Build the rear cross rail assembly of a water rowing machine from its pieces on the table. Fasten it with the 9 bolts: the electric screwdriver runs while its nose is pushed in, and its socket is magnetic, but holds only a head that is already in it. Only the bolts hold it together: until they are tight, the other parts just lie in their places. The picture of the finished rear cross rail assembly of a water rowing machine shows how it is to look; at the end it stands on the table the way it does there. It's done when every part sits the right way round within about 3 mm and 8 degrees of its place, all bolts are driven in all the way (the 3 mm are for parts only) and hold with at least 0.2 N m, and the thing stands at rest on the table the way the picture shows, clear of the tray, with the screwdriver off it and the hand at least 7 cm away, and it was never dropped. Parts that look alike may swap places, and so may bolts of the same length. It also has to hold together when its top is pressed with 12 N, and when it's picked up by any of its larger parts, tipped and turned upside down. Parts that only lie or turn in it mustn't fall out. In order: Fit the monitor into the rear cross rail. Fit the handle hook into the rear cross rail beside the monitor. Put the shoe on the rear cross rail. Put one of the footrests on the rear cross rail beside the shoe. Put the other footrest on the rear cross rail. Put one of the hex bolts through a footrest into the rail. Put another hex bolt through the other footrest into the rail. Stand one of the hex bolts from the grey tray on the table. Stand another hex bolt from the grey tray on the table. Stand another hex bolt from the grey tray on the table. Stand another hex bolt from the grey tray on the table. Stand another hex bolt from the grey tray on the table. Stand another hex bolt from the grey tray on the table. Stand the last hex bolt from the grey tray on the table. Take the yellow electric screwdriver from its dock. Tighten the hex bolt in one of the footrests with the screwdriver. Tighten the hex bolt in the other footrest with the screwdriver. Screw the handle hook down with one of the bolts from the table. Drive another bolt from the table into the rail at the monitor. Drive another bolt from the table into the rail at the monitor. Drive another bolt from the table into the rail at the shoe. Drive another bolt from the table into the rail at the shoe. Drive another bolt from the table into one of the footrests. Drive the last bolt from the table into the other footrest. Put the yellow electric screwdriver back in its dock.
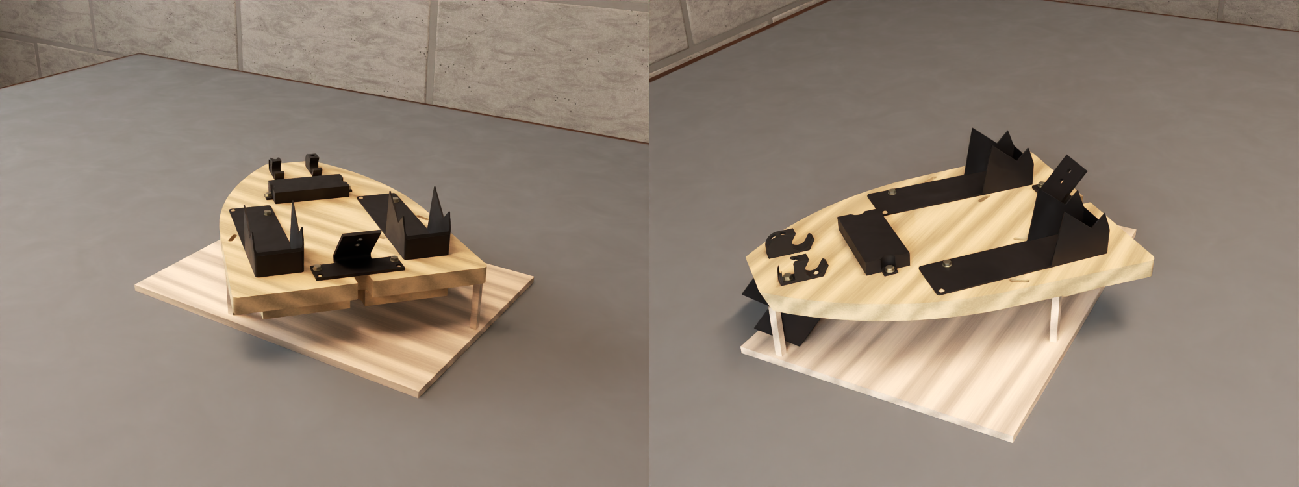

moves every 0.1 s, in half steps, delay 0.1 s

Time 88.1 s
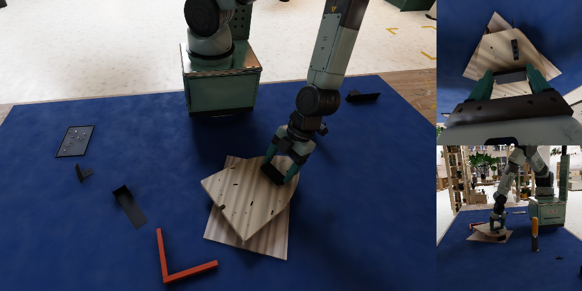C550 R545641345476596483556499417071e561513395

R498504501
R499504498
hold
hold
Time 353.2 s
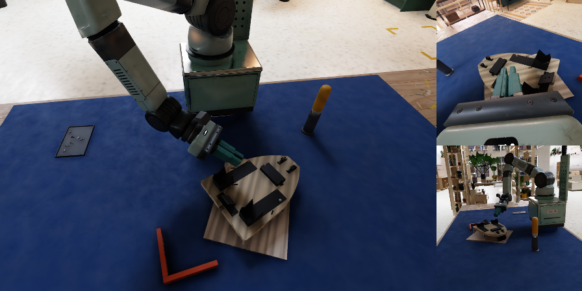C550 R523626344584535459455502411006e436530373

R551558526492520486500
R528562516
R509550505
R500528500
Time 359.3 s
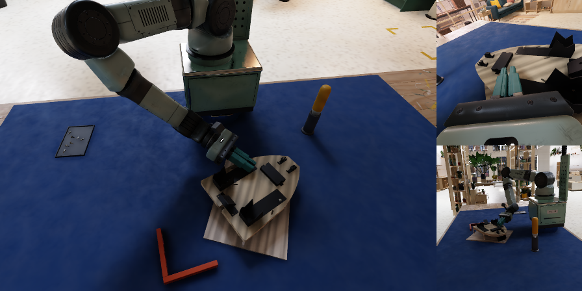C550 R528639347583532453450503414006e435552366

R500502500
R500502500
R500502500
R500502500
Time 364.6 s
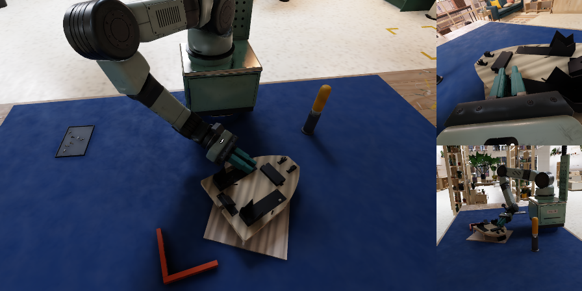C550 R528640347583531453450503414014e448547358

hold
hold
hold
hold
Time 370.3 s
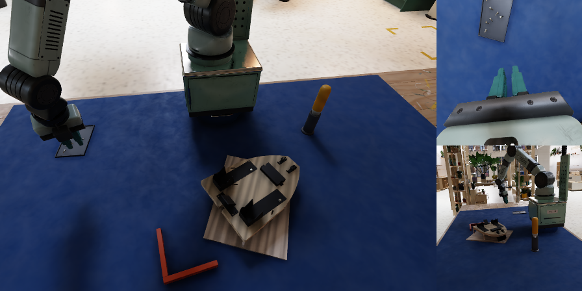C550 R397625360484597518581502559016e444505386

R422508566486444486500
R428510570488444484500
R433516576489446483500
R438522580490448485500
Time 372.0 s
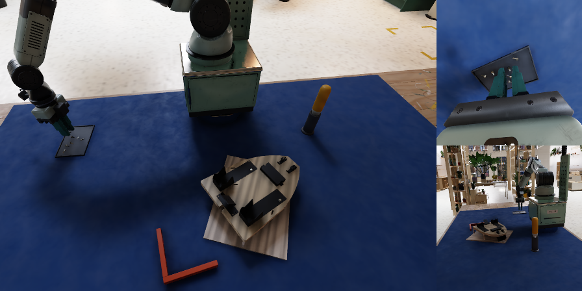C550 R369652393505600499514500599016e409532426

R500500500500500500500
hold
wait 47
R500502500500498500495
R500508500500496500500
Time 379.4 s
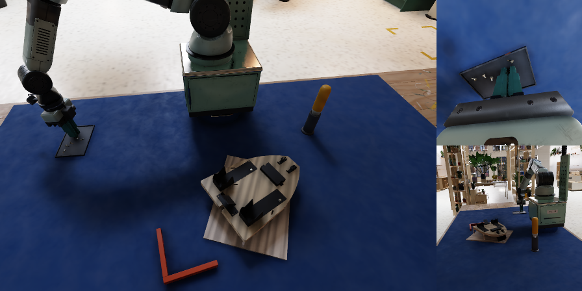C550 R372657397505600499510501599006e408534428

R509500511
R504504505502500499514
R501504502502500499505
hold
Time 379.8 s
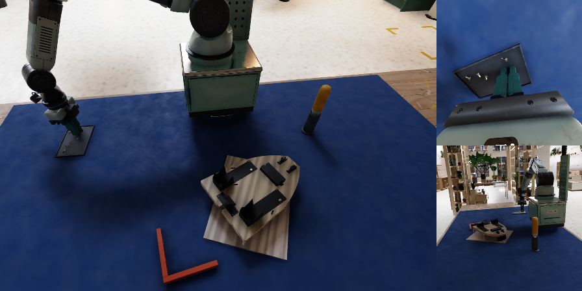C550 R373658398506600499511500599011e408534429

hold
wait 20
R493500501
R484498502
R487500503
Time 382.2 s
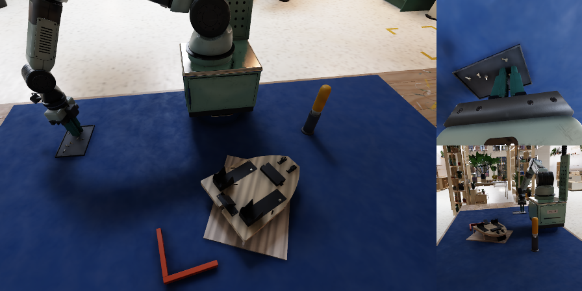C550 R372658398506600499511500599011e408535429

R496502501500500500489
hold
hold
hold
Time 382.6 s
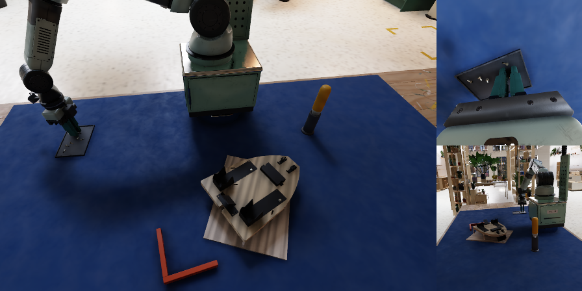C550 R371658399506600499511500599006e408535429

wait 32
R500498500
R503484498501502502500
R508464494502504503500
R524456476507510509500
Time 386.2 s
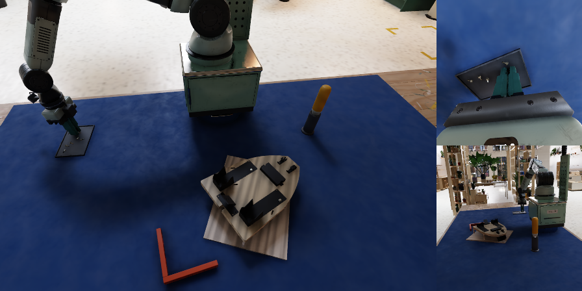C550 R371655398505600500512500599006e409532428

R545456454515520519500
R563468440523524525500e564432358
R571476439530526532500e581452337
R575486446534526537500e594476332
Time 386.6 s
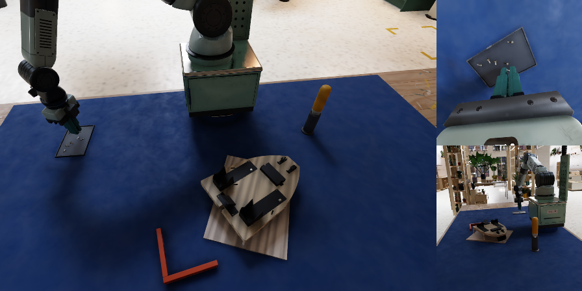C550 R383647387488598515529489595006e422518402

R574492452535526541500e602498338
R575494456537526547500e609520348
R577492459538526554500
R581492464537526560500
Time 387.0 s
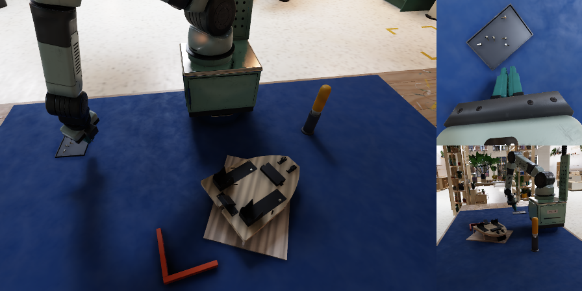C550 R397646378467586539548480585006e445521370

R585494466535526564500
R586504473532528564500
R588518479528530562500
R568532490520526545500
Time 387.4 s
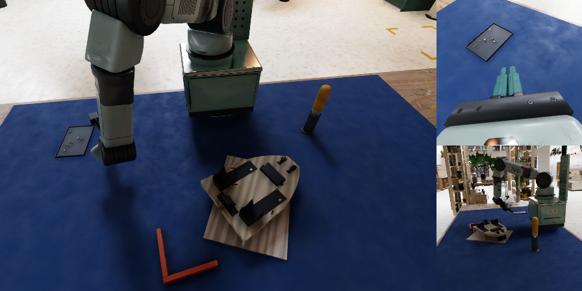C550 R417646371444548568574492567006e472541349

R542546495513516526500e526590475
R517540499506506511500
R506520501
hold
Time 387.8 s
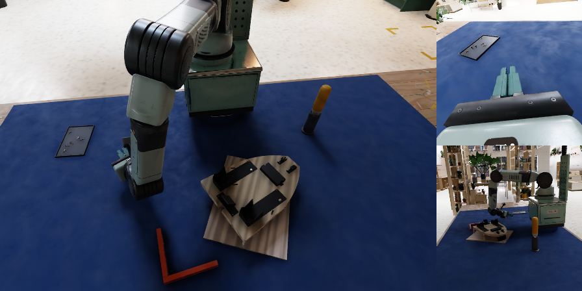C550 R423653371444537574579498561006e476554345

hold
hold
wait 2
R500504500500502500500
R500508500
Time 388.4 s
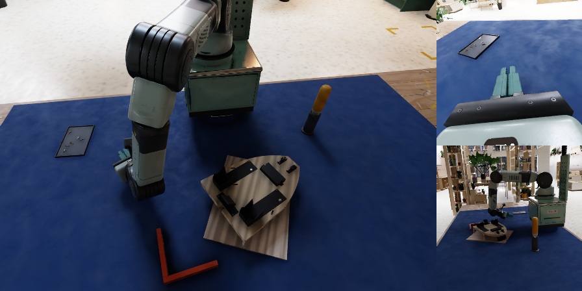C550 R423653371444537574579498561006e475554345

R500508500
R500508500
hold
hold
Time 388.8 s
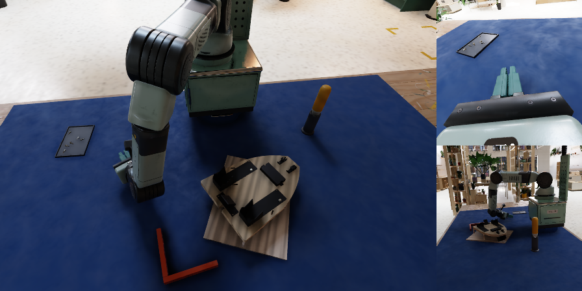C550 R423654371444537574580498561006e475555345

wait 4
R500502500500500500514
R500502500500500500508
hold
hold
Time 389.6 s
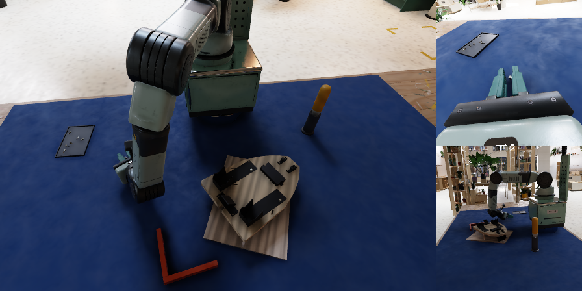C550 R423655371444537574580498561014e475556345

hold
hold
hold
hold
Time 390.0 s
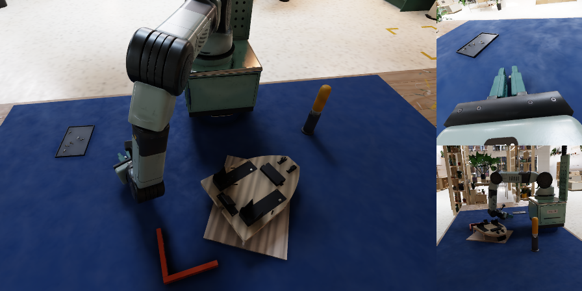C550 R423655371444537574580498561014e475556345

hold
Re515502496
hold
hold
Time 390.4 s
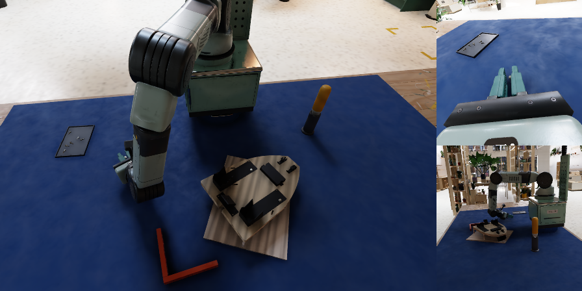C550 R423655371444537574579498561014e477556345

hold
hold
hold
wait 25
R498488501499504498500
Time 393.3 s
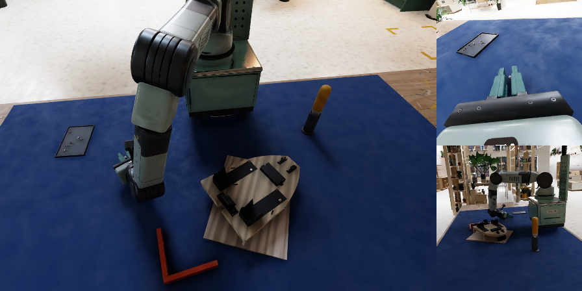C550 R423655371444537574580498561014e477556345

R494472502498508497500
R482470506489524493500
R470482514479546489505
R460492517472562487500
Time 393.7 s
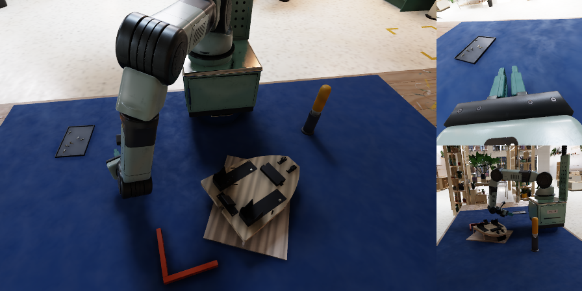C550 R419650372461546580589498545014e467548348

R454496516469566489500
R452498517467568493500
R452500517466568496500
R452502517466566502500
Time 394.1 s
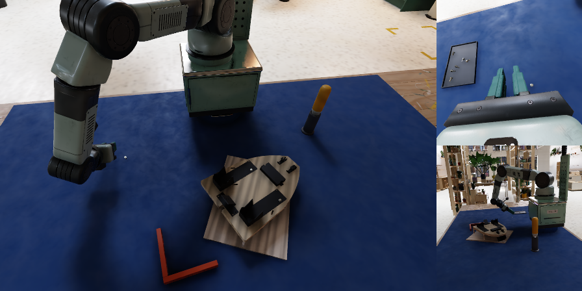C550 R409649376503566575600498498019e443543362

R450504517467568506500
R448504518467568510500
R446502519468566515500
R445500523471566518500
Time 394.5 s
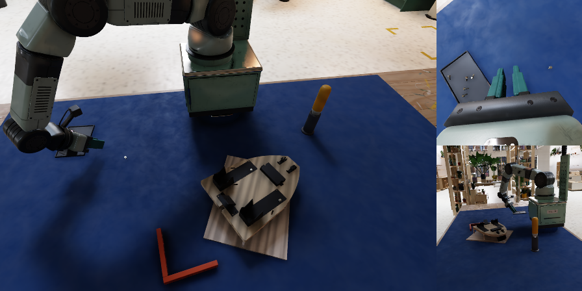C550 R398650380529583548587498450019e427539378

R443500525473566521500
R440500527477568526500
R438500528479568529505
R438500534482568529500
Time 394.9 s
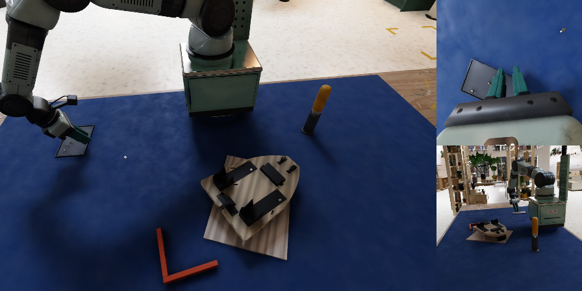C550 R386650386529594517553499415024e420533392

R437500537488566530500
R437502542493568533500
R438504544496566534500
R445508543498558530500
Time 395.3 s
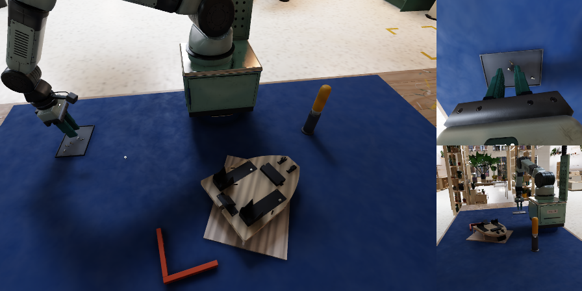C550 R372650395510600500506500400024e417528401

R462512533502542522503
R476510521503526513500
R491506507501510507496
hold
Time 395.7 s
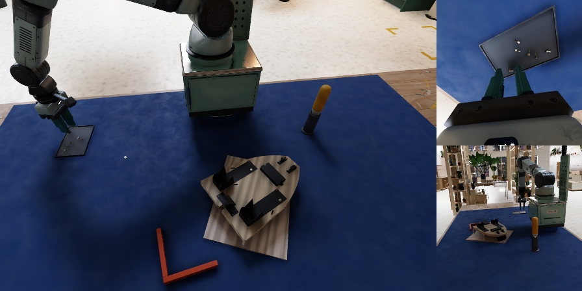C550 R366652399499600500484500401027e417528402

hold
hold
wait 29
R500500500500500500496
R502504499500500497500
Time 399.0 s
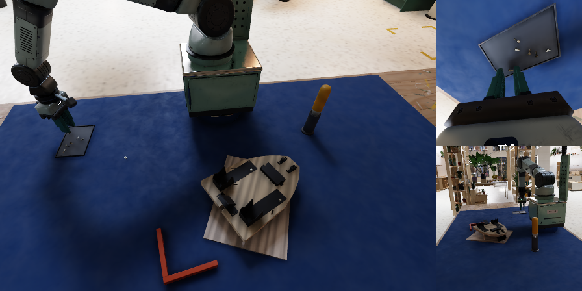C550 R366652399498600500485499401022e417528402

R503510495
R503516495500500497500
R500518497
R500516500
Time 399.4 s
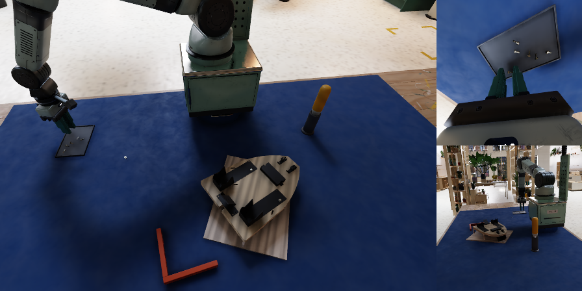C550 R367655399500600500485500401018e416531401

R500516500
R500514500
R500510500500500500482
R500506500
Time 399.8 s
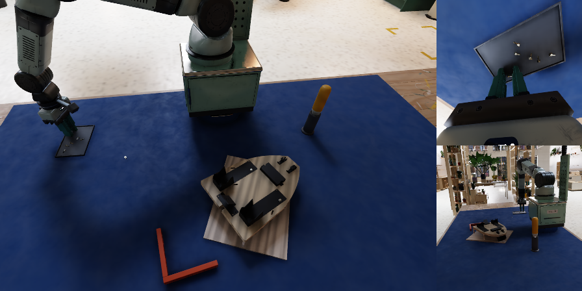C550 R367657399500600500485500401018e415533401

hold
hold
hold
hold
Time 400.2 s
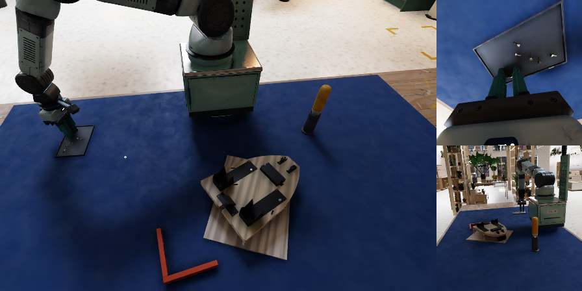C550 R367658399500600500485500401012e415533401

hold
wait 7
R505498496
R509496493
R513496490
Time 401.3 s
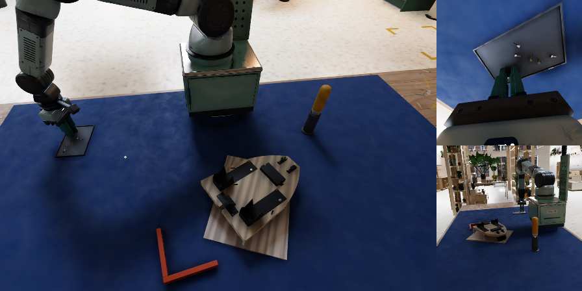C550 R368658398500600500485500401011e416533400

R513498490
R509502493
R503504498500500500514
R500504500500500500507
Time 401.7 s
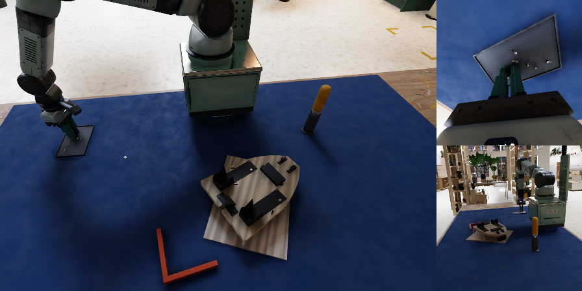C550 R370658397500600500485500401011e416532399

hold
hold
hold
hold
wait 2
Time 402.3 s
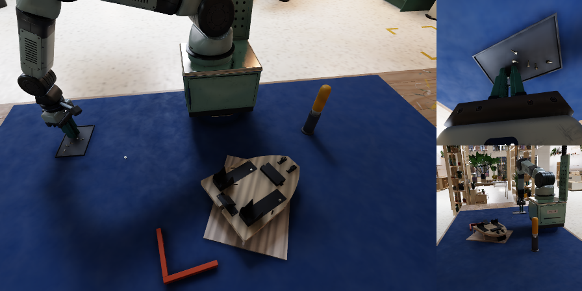C550 R370658397500600500485500401018e416532399

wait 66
R500498500
R500490500500494500500
R500480500501486502500
R500478503501466502500
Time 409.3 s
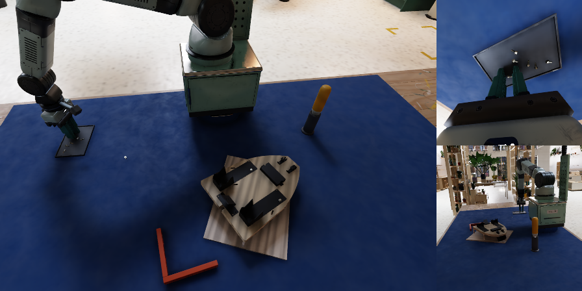C550 R370657397500600500488500401018e417531400

R499484506500444503500
R497490510500432503500
R498494507500428503500
R498494507500428503500
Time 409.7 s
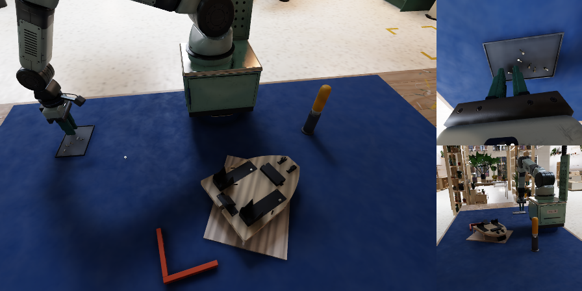C550 R369654398498600500529501404018e416527405

R498494507498428501500
R499494508498428501500
R499494506497430502503
R499496506498440501500
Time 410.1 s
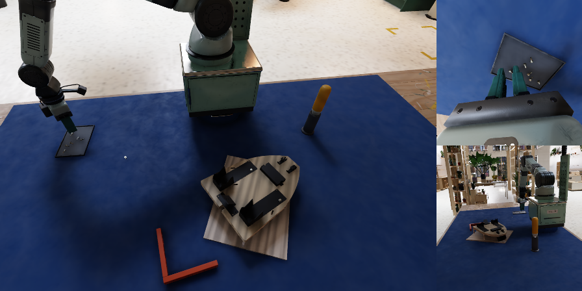C550 R369652399497600498573501432018e414525413

R498498504498456501500
R500498500498476501496
R500500503500490500500
R500500500
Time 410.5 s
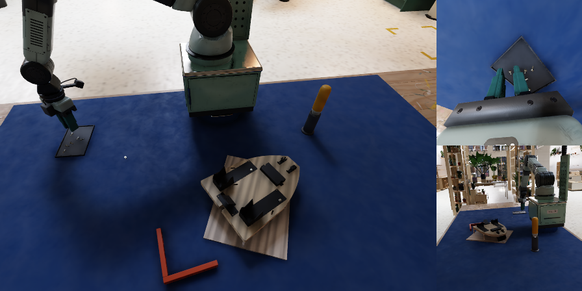C550 R369652399497600496589501455021e414525416

hold
hold
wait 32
R500500500500500500494
R500504500498500501500
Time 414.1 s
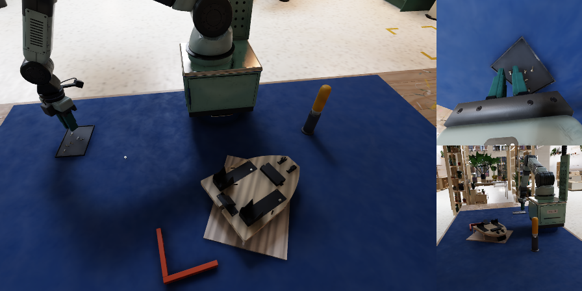C550 R369652400497600496589501455017e414525416

R500510497497498500500
R502516499497498500500
R500518500
R498516501
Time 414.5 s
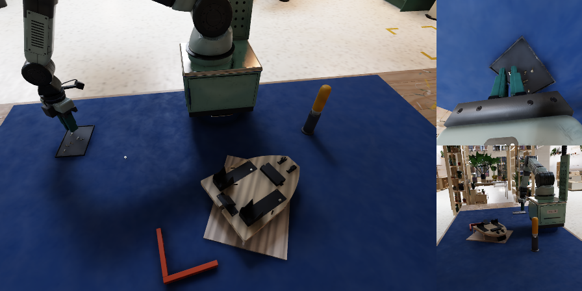C550 R369654399497600495590500456011e412528417

R500514500
R500512500
R500512500500500500489
hold
